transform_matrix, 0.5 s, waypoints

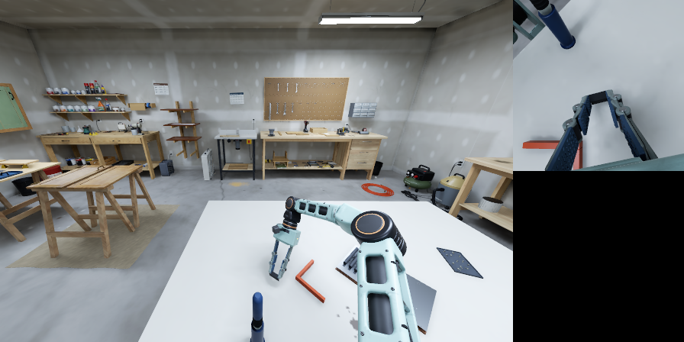R 523 51 69, -45 30 -84, 61 79 -4, 31. Base. Camera 13 135 721, 93 0 -37, 0 -100 0
matrix: -0.654 0.609 -0.448 0.523 0.529 0.792 0.304 0.051 0.540 -0.038 -0.841 0.069; gripper: 0.031
base: 0.000 0.000 0.000

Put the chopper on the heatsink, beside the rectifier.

matrix: -0.727 0.666 -0.168 0.533 0.672 0.740 0.027 0.056 0.142 -0.094 -0.985 0.095; gripper: 0.022
